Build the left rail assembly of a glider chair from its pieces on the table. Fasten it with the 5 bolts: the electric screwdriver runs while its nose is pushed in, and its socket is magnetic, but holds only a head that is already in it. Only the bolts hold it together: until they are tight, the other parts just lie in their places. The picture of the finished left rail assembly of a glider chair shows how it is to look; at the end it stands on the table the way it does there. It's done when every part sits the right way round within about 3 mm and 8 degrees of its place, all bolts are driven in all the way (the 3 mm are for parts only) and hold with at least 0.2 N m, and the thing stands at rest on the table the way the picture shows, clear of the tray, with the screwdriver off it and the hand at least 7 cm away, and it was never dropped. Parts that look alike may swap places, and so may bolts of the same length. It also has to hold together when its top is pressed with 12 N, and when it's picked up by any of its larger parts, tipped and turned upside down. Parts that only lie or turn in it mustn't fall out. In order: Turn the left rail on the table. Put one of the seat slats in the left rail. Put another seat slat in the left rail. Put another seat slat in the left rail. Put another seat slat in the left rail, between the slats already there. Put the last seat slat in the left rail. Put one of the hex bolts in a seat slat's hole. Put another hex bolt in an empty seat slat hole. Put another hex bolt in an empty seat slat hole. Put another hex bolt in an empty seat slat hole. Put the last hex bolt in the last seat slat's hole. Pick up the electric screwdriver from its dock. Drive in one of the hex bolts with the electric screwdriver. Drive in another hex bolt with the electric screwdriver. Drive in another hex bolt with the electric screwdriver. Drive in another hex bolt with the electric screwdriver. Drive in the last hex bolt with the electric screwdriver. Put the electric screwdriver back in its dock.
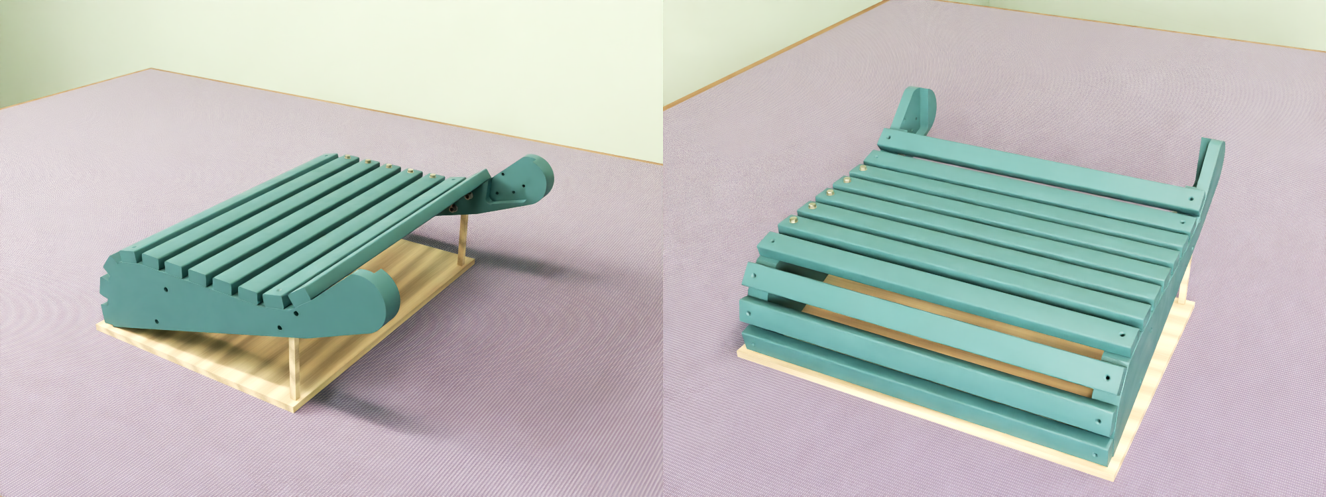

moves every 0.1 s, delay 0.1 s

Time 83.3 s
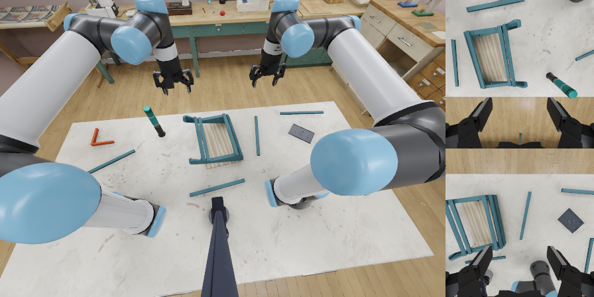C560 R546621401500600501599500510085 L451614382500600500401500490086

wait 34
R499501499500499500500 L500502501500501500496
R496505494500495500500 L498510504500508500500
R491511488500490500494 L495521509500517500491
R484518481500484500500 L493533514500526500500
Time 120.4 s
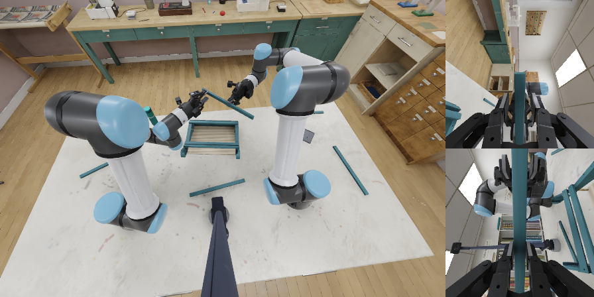C560 R507637391437500422500600501018 L477637404563500578500400500036

L504500505
L503500504
hold
L500500501500500500464
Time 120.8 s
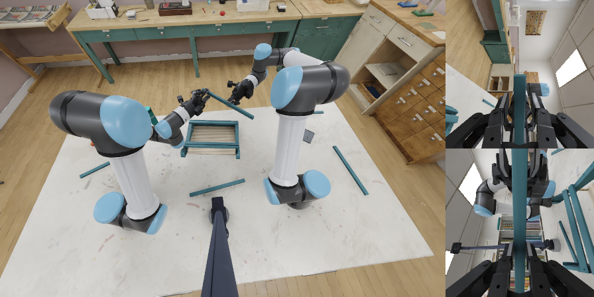C560 R507637391437500422500600501018 L479636407562500578500400500036

L500500500
hold
hold
hold
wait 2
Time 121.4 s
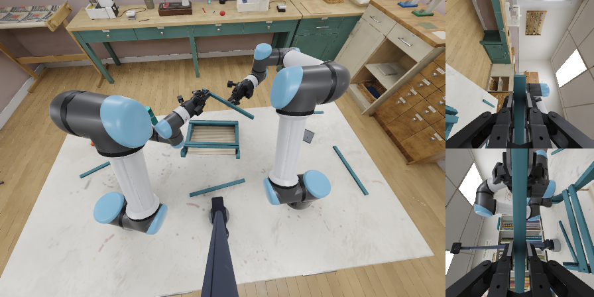C560 R507637391437500422500600501018 L479636407562500578500400500019

hold
hold
hold
R500500500500500500518
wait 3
R501500501
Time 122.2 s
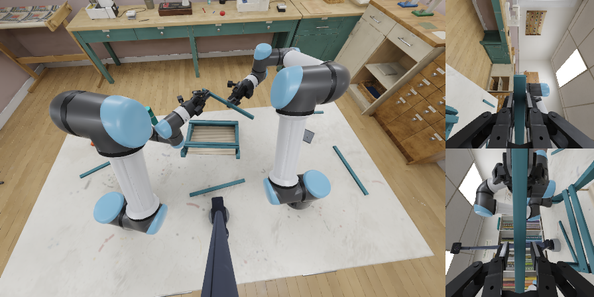C560 R507637391437500422500600501036 L479636407562500578500400500019

R505500506
R510501512
R512501516
R511500515
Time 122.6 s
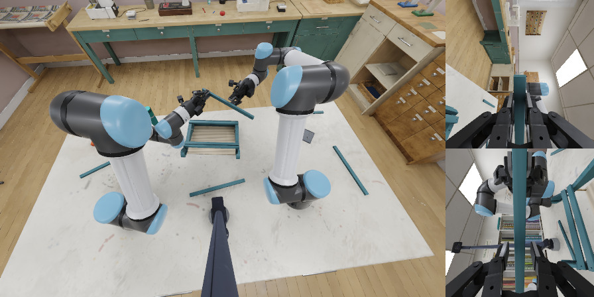C560 R509637394437501422500600501036 L479636407562500578500400500019

R507500508
R502500502
hold
R500500500
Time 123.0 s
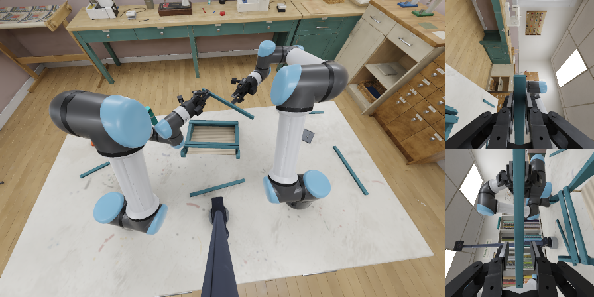C560 R512637398437501422500600501036 L479636407562500578500400500019

hold
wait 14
R503500504 L498502498497500500500
R510500511 L496506494491500502500
R518504510507500498500 L493512490484500505500
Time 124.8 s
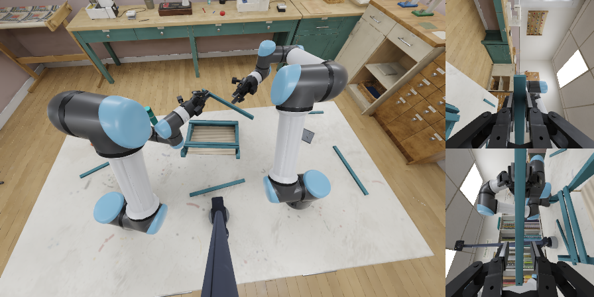C560 R513637399437500422500600501036 L478637406562503578500400504019

R525511499519499495500 L490517485477499507500
R530517487530497492500 L487520481472497509500
R532521478537496490500 L485522479469496510500
R533523475540494488500 L484522478469495511500
